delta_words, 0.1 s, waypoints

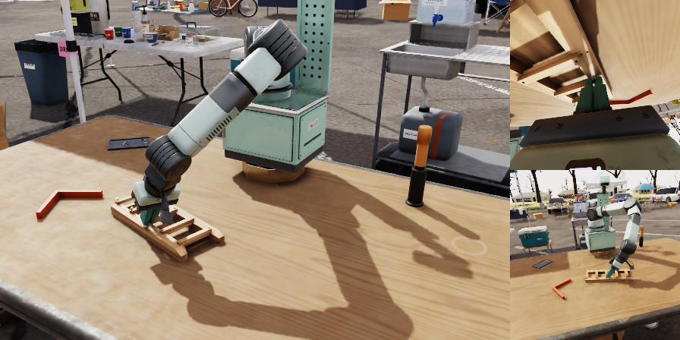R -258 569 1018, -35 85 39, -83 -8 -56, 6. Camera 616, 0 40 92, 100 0 0

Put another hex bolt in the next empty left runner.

R down 2 tipaway 0 close 6
